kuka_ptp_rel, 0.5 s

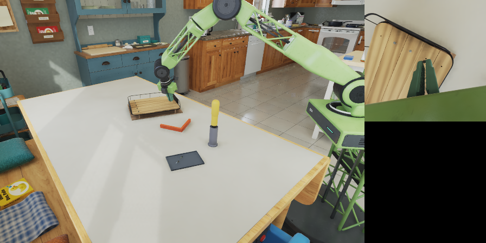R joints 10 57 82 -27 50 124, 948 -249 61, -14 -33 -93, -91 42 -1, 6. Torso joints 643. Base. Camera 725 1042 600, 10 -88 -47, -99 -12 -1

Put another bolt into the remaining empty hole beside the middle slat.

PTP_REL {A1 0.12, A2 0.66, A3 0.10, A4 -0.33, A5 -0.71, A6 0.36}
GRIP(0.0)
